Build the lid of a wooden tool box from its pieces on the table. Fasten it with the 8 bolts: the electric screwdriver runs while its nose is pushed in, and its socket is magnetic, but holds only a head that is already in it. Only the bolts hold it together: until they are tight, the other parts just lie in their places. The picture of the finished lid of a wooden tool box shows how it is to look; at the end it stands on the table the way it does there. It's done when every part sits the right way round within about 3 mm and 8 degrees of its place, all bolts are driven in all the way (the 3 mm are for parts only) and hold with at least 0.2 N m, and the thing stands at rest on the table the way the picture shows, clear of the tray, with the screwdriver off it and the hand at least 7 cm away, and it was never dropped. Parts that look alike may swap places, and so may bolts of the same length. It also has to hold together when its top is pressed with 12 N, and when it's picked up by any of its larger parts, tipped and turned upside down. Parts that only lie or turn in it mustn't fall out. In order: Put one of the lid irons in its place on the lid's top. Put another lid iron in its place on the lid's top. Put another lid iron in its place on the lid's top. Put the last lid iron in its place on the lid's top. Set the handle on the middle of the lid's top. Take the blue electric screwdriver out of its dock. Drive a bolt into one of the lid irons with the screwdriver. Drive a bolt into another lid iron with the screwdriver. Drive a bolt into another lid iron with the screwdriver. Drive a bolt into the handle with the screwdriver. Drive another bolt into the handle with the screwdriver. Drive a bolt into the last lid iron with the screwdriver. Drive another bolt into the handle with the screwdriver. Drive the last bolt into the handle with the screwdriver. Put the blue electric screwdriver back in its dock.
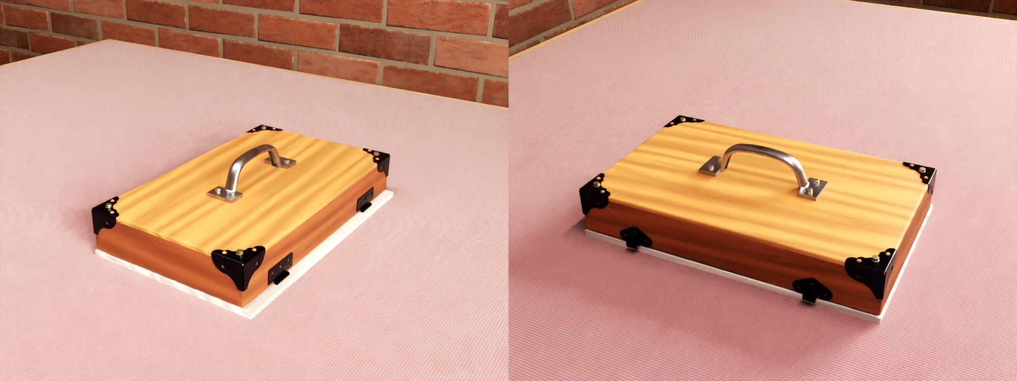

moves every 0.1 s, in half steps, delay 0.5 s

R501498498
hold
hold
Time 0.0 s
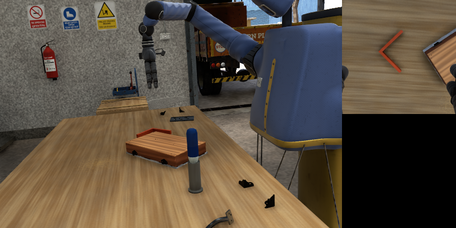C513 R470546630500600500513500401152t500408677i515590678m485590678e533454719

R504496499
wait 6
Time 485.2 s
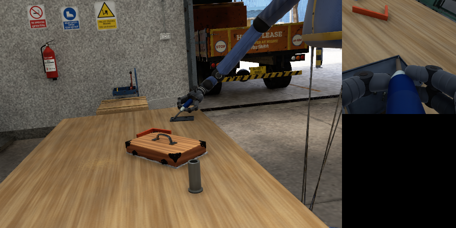C513 R509603713430547446431474567019t500478657i515517659m485522659e648478742

hold
hold
hold
hold
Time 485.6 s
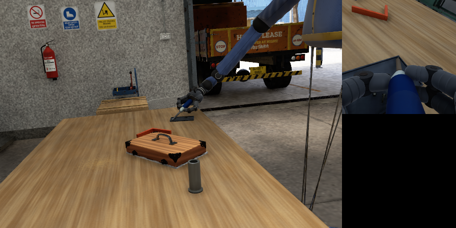C513 R509603712430547446431474567019t500478657i515517659m485522659e647479741

hold
Ri500493497
hold
hold
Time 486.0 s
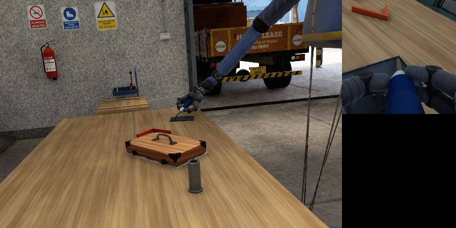C513 R509603712430547446431474567019t500478657i515517659m485522659e647479741

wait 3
Rt500514492
hold
hold
R500494498492508492500
R500494498479516480500
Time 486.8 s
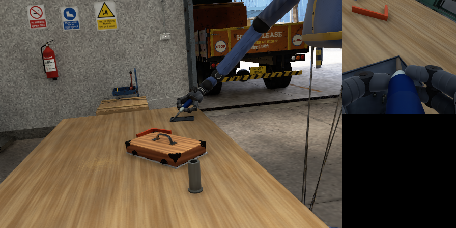C513 R509603712430547446431474567019t500478657i515517659m485522659e647479741

R501494498471520474500t500514493e493506496
R500494498469520474500
R500494498471520474500
R501496498473520473500
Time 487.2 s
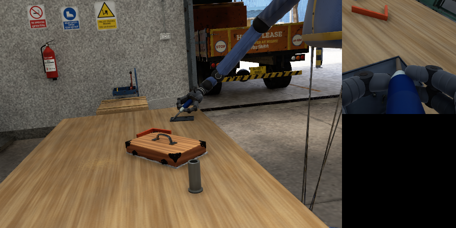C513 R509603712430547446431475568018t500479657i515517659m485522659e647479741

R500494500482514484500
hold
R501494498500500498500
hold
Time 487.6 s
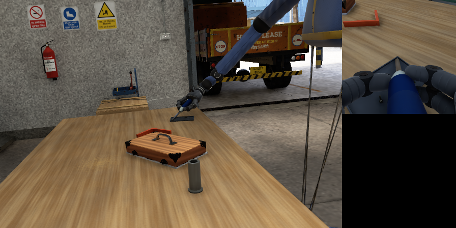C513 R508603712431548446440503580018t500479657i515517659m485522659e647479741

R501496498
hold
hold
Rm500483491
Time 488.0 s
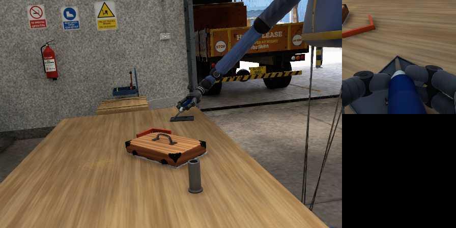C513 R508603712432549446448518583018t500479657i515517659m485522660e648480741

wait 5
R501496498510494508500
R501496498523486519500
R500496500531480526500
R500496500533478525500
R500496498531478526500
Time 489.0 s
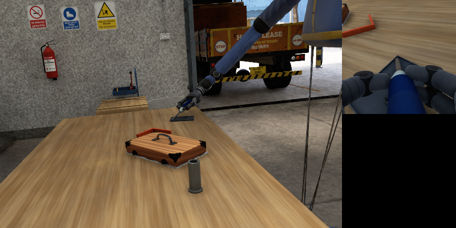C513 R508603712432550446447519583018t500479657i515517659m485522660e648480741

R501496498531480526500e485504497
R501498498523486519500
hold
hold
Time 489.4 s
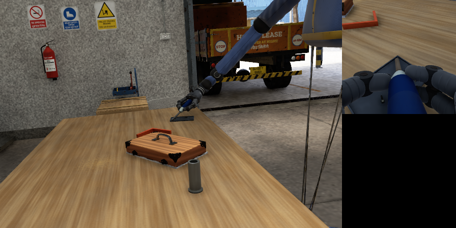C513 R508603712431549446439501579018t500479657i515517659m485522660e648480741

hold
hold
R501496496
hold
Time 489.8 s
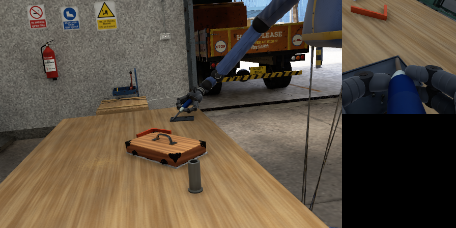C513 R508603713430547446431474567018t500479657i515517659m485522660e646479741

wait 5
R501496498502500501500
R501496498512492509500
R501496498523484519500
R500496498530480524500
R501498498533478525500
R501496498531480528500i500493498
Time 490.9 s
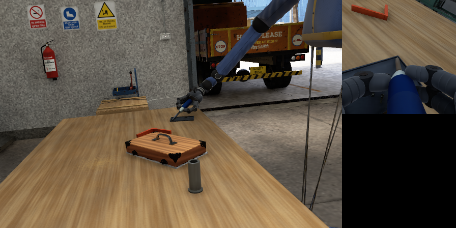C513 R508603712430547446431473567018t500479657i515517659m485522659e646479741

R501498498531480526500e482506494
R501496498523486517500
hold
hold
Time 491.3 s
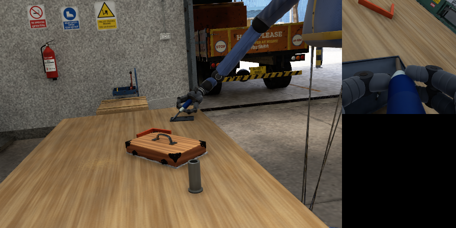C513 R508604713430546446429455555018t500479657i515517659m485522660e645479741

R501496498
hold
hold
hold
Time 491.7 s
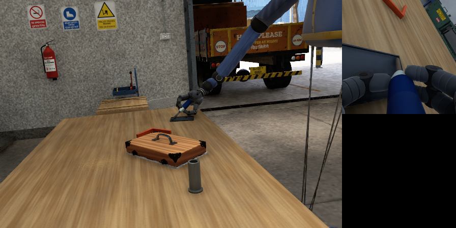C513 R508604713429544445433434534018t500479657i515517659m485522660e644478741

hold
hold
hold
hold
hold
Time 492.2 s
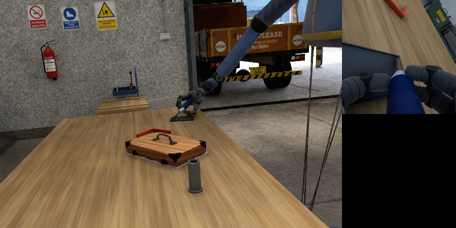C513 R508604713429544445433434533018t500479657i515517659m485522660e644478741

R501496498497502497500
R501496498485510487500
R499494496474518477500
R499494496471522474500
R501494496471522472500
R501494496471520472500
R500494498474518475500e496506499
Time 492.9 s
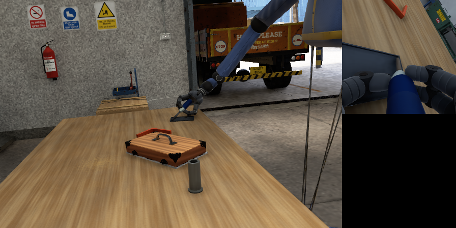C513 R508604713429544445433435534018t500479657i515517659m485522660e644478741

R500496498485510487500
Rm500483490
hold
R501494498502500500500
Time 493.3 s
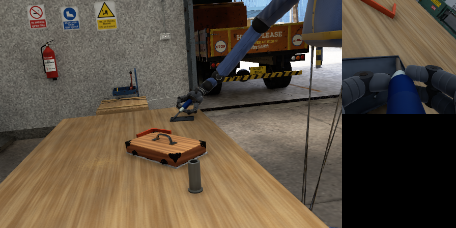C513 R508604713429546446429457556018t500479657i515517659m485522660e646479741

hold
hold
hold
hold
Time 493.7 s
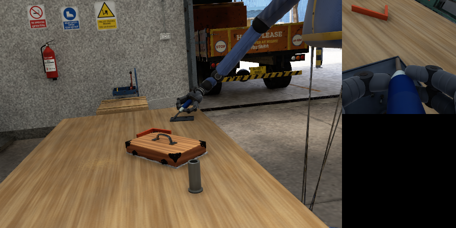C513 R508604712430547446431473567018t500479657i515517659m485522660e646479741

hold
hold
hold
hold
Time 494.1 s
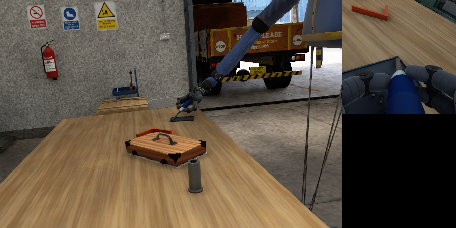C513 R508603712430547446431473566018t500479657i515517659m485522660e646479741

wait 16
R502494500
R504492501
R507490503t500513494
R512488506
R514484509
R520482514
R522484515
R523486517
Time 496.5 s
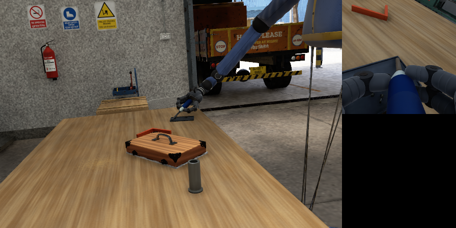C513 R508603713430547446431472566018t500479657i515517659m485522660e646479741

R515488513
R508492506
R502494500
hold
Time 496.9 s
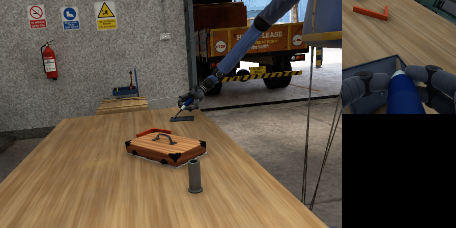C513 R512601715430547446431472567018t500479657i515517659m485522659e649477743

hold
hold
hold
hold
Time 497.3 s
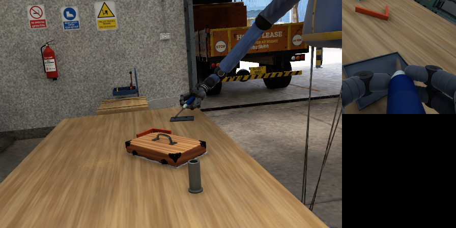C513 R514600718430547446431473566018t500479657i515517659m485522659e652475744

hold
hold
hold
hold
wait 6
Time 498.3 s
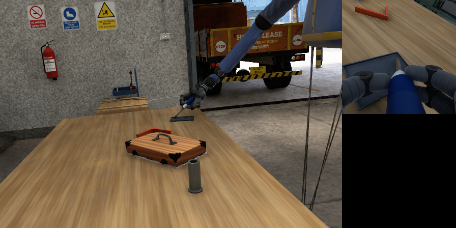C513 R514600718430547446431473566018t500479657i515517659m485522659e652475744

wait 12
R501492496
R501486487
R498478476504500499500
R493468461507498496500
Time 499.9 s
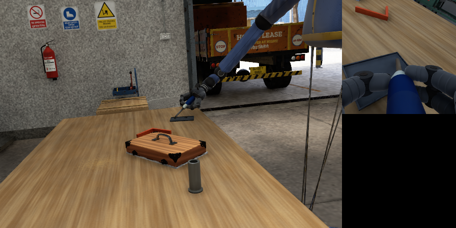C513 R514600718430547446431473566018t500479657i515517659m485522659e652475744

R490458447511496495500e492470508
R488452431515496494500
R485452419519494494500
R482454412521492493500
R478456415523490493500e470476503
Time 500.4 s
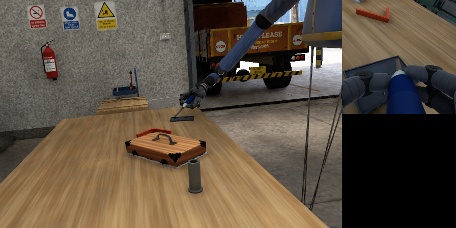C513 R513597715430548447430472566018t500479657i515517659m485522659e652473744

R478460413522490491500
R479462410522490491500
R481464408522490491500
R478466406522488491500e440494487
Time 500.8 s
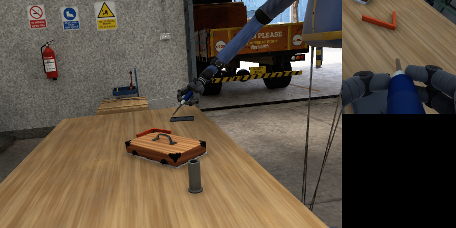C513 R510589700434556451427467560018t500478657i515517659m485522659e652466746

R478468406522488489500
R476470407522488489500
R478472405522488489500e418500474
R476474405520488489500
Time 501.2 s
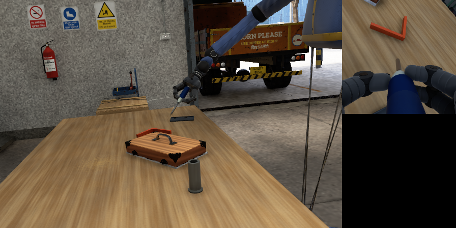C513 R506582681441568457421462549018t500478657i515517659m485522659e646462746

R476474405520488489500e403496461
R478476405520488487500
R476478405520488487500
R475480403520488487500e385494438
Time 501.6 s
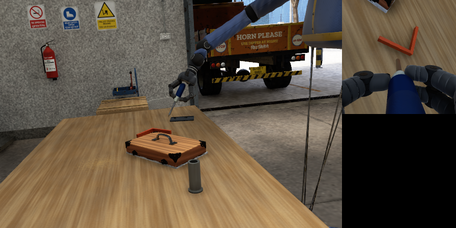C513 R501576662449578464415461536018t500478657i515517659m485522659e633461743

R475480401520486487500t500514493m500483490
R475480403520486487500e383486422
R475482403520488487500
R473484402519486485500e385484403
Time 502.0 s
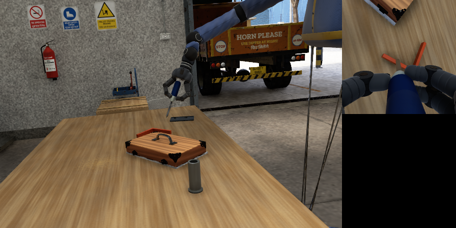C513 R496572642458586471410463522018t500478657i515517659m485522659e613461735

R475488401517486486500
R475488399517486486500e394482389
R475492401517486486500
R473492402517486486500
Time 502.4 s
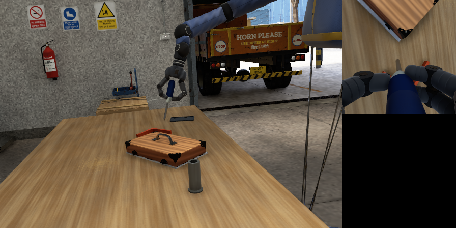C513 R490569622468593480405469508018t500478657i515517659m485522659e589459721

R475496403515486484500e416486370
R476498405513488487500
R480500412512490489500e439490379
R486508423510492491500e448478391
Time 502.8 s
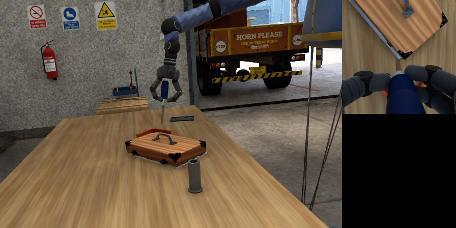C513 R485567602479597489403478494018t500478657i515517659m485522659e566456699

R488508441507494494500e464476414
R491508459503496497500
R497510476
R501512487
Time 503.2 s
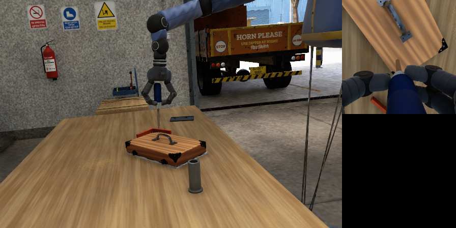C513 R479568582490599498402490483018t500478657i515517659m485522659e548453673

R501504494
hold
R501496498
hold
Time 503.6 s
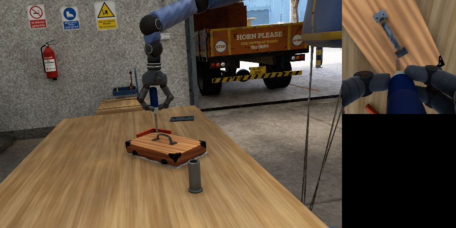C513 R477570571494600502402495479018t500478657i515517659m485522659e540449654

R501496498
hold
hold
hold
hold
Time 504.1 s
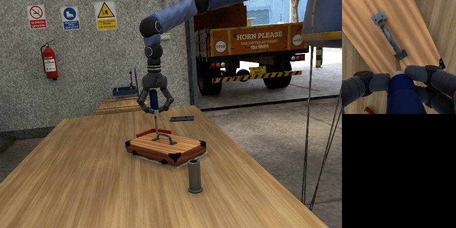C513 R477572570494600501402495479018t500478657i515517659m485522659e540451652

hold
Rm500483491
hold
hold
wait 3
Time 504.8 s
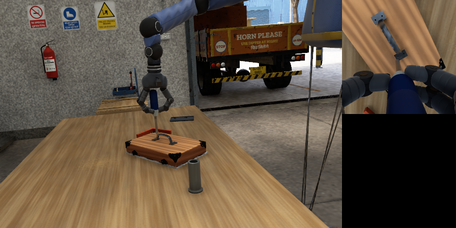C513 R477572570494600501402494479018t500478657i515517659m485522659e540451653

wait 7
R501496496
R503500493
R502502491
R501502494
R501502496
R503502495
hold
R501496498
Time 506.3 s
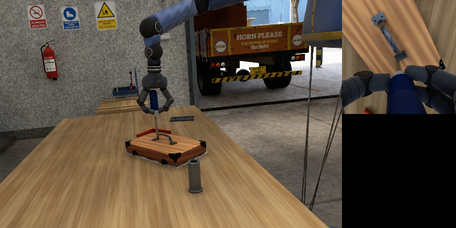C513 R477573570494600501402494479018t500478657i515517659m485522659e540451652

hold
hold
hold
Ri500493497
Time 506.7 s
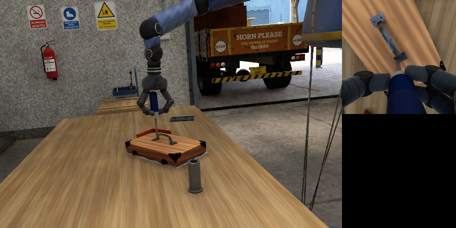C513 R477574569494600501402494479018t500478657i515517659m485522659e540452651

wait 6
R501496498
R501498498
hold
hold
hold
R503496497
R503498497
hold
R504498499
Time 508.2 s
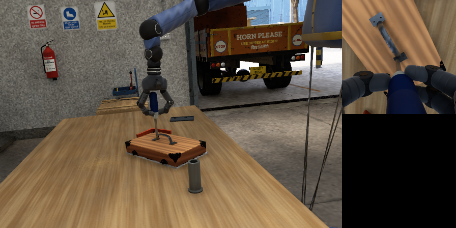C513 R476575569494600501402494479018t500478657i515517659m485522659e540452651

hold
R502496500
R500496500
hold
R500498498
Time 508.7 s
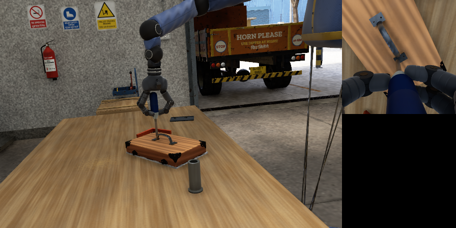C513 R477575569494600501402494479018t500478657i515517659m485522659e540453651

hold
R501496496
R501496496
R503496495
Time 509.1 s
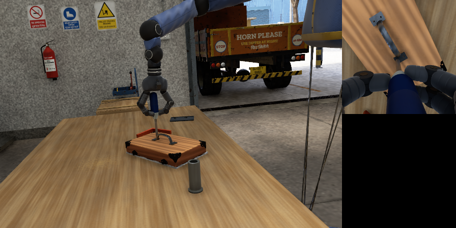C513 R477575569494600501402494479018t500478657i515517659m485522659e540453651

R505498495
R505498497
hold
R504496501
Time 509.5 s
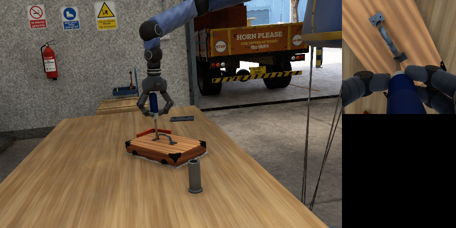C513 R476576569494600501402494479018t500478657i515517659m485522659e540453651

R504496501
R502496501
R500498502
R498498500
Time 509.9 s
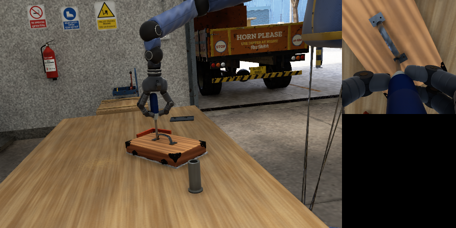C513 R477576569494600501402494479018t500478657i515517659m485522659e540453651

hold
R499496496
R499496494
R501496496
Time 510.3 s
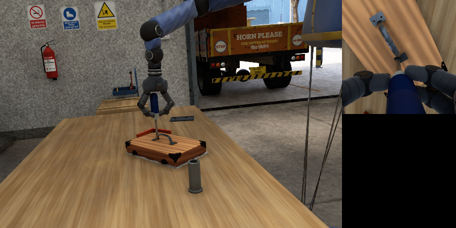C513 R477576569494600501402494479018t500478657i515517659m485522659e540453651

R505496497
hold
hold
hold
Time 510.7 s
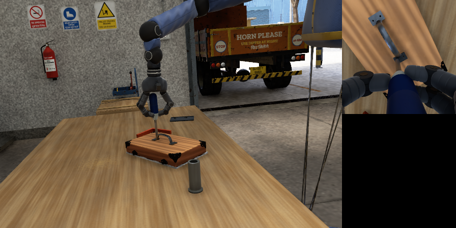C513 R476576569494600501402494479018t500479657i515517659m485522659e540454651

hold
Re548678505
hold
R504504509i500493496m500483492e536622504
